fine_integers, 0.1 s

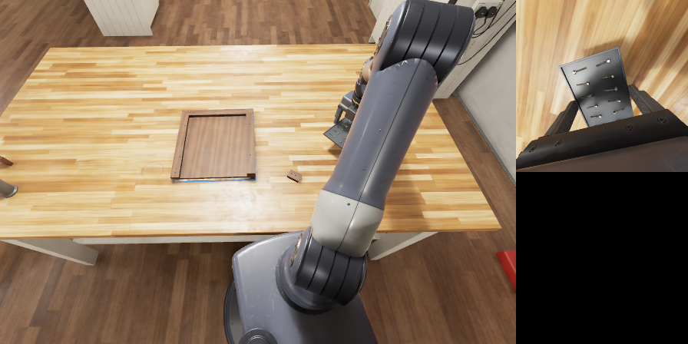R 481 -292 845, 0 1 -100, -88 -47 0, 96. Base. Camera 7 134 1481, 50 -11 -86, -22 -98 0
48106,-29248,84537,-26851,16190,25,9575,0,0,0

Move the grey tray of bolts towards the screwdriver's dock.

48159,-29131,84823,-26918,16230,2,8600,491,2378,0
